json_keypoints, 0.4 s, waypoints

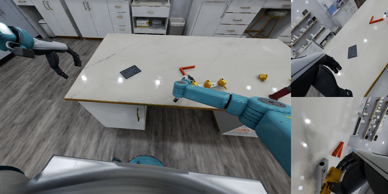R 624 -263 59, 23 -85 -48, 97 26 0, 37, tips 15 20 124, 21 72 125, 4 73 125. L 451 341 272, 0 1 -100, -99 17 0, 60, tips 15 -9 124, 21 -85 125, 4 -84 125. Base. Camera 162 7 536, 57 6 -82, 10 -100 0
{"right": {"points": [596.6, -161.0, 116.7, 596.2, -270.3, 59.5, 651.3, -255.6, 59.5], "thumb": [14.7, 20.2, 124.1], "index": [20.6, 72.0, 125.3], "middle": [4.0, 72.6, 125.2]}, "left": {"points": [451.2, 340.7, 392.2, 411.7, 348.2, 272.2, 491.0, 334.5, 272.2], "thumb": [15.4, -9.0, 124.2], "index": [21.0, -84.5, 124.9], "middle": [4.5, -84.4, 125.2]}, "base": [0.0, 0.0, 0.000]}

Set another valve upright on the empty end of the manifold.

{"right": {"points": [595.7, -158.7, 111.0, 603.3, -267.0, 55.7, 644.4, -255.7, 55.6], "thumb": [15.9, 43.2, 118.1], "index": [20.2, 56.1, 121.3], "middle": [4.2, 64.5, 123.0]}, "left": {"points": [451.1, 341.0, 392.3, 411.6, 348.6, 272.3, 491.0, 334.9, 272.3], "thumb": [15.6, -9.4, 124.2], "index": [21.0, -84.7, 124.9], "middle": [4.5, -84.5, 125.2]}, "base": [0.1, 0.1, 0.000]}
